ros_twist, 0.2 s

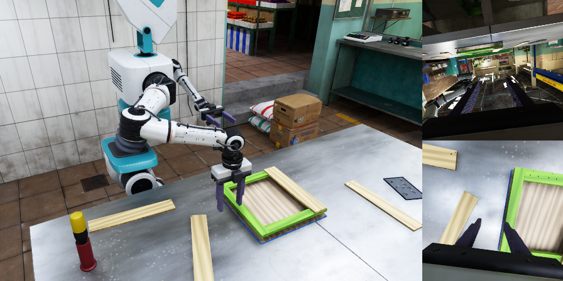R 129 -604 842, 0 1 -100, 100 -5 0, 65. L 389 -165 919, 0 -100 1, 100 0 0, 76. Base. Camera -362 -1308 1555, 44 76 -47, 87 -50 2

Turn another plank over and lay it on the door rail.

right_twist: {linear: {x: 0.001, y: 0.002, z: 0.000}, angular: {x: 0.00, y: 0.00, z: 0.00}}
right_gripper: {position: 0.065}
left_twist: {linear: {x: 0.000, y: 0.000, z: 0.000}, angular: {x: 0.00, y: 0.00, z: 0.00}}
left_gripper: {position: 0.076}
cmd_vel: {linear: {x: -0.213, y: 0.000}, angular: {z: -0.01}}
